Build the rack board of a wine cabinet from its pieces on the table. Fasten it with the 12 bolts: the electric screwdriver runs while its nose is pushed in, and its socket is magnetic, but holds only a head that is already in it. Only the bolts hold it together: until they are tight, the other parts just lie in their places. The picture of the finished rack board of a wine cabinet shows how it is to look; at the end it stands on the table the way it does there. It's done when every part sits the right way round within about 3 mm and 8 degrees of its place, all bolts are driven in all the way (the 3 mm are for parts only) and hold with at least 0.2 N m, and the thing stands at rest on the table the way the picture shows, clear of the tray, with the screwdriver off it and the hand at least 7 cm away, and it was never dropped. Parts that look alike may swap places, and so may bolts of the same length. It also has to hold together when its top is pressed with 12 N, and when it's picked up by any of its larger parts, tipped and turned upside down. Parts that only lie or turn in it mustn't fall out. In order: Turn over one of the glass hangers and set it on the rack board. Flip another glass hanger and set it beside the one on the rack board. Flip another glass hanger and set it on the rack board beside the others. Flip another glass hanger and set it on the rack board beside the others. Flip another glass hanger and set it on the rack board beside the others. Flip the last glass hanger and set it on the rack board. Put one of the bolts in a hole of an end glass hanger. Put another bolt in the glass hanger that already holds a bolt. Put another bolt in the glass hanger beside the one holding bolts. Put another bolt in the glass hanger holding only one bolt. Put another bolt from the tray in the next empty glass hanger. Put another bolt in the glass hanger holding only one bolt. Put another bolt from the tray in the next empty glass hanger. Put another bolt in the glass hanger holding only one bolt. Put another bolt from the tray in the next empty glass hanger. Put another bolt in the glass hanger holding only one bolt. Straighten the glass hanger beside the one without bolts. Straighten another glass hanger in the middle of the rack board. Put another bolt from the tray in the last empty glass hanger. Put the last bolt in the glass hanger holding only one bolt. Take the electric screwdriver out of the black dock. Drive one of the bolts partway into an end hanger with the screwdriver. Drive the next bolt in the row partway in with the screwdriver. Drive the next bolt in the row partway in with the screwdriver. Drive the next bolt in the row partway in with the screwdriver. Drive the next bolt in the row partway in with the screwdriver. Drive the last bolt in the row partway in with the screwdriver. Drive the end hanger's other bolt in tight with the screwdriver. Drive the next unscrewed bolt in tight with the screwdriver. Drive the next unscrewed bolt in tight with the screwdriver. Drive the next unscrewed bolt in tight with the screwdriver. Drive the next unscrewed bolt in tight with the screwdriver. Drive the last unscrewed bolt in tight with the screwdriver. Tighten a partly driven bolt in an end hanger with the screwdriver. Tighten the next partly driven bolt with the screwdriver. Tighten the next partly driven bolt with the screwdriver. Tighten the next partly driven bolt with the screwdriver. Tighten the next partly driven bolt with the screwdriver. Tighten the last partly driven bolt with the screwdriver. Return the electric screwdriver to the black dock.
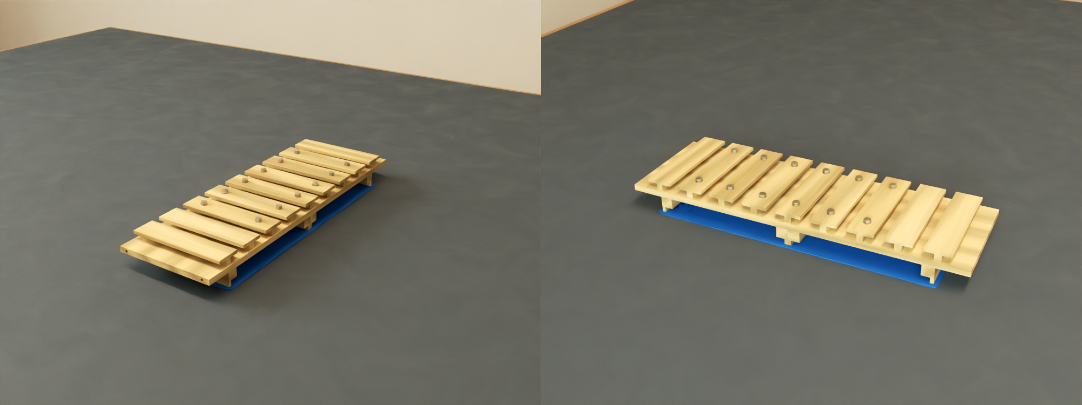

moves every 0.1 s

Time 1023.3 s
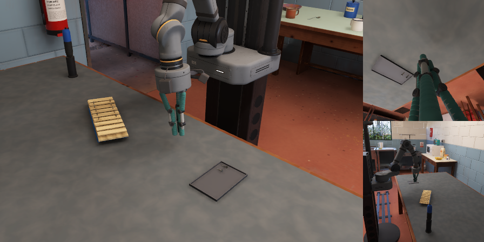C529 R500631472511599491433514573010e507511512

R538504469499493501500
R539503470499494501500
R540502472499494500500
R539501473500494500500
R535501476500494500500
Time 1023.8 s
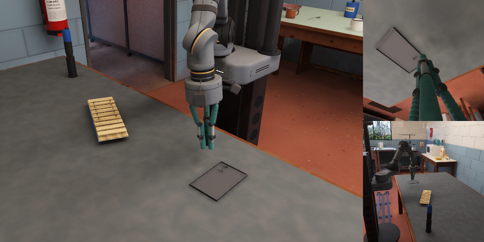C529 R521633457510599492425513565011e520515502

R530500480499495500500
R521500485499497500500
R513500491499498500500
R506500496
R501500499
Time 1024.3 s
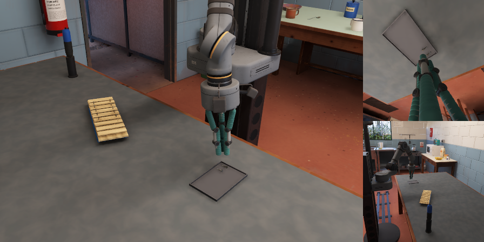C529 R529633452510599492422513561011e527517498

hold
hold
hold
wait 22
R500502499
R500508498500502500500
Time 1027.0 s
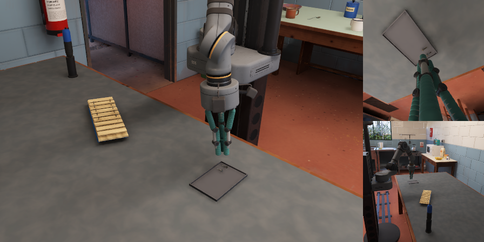C529 R529633451511599492422513561011e527517498

R500515498500503500500
R500520498500504500500
R500522498500505500500
R500520499500505500500
R501516499
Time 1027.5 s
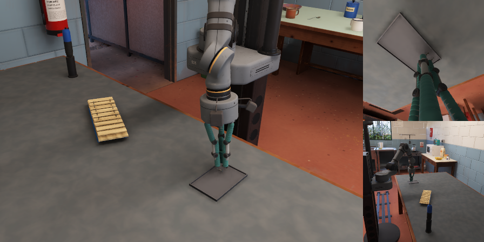C529 R529643450510599492427513567011e526522491

R501508500500501501500
R500502500
hold
R500500500
hold
hold
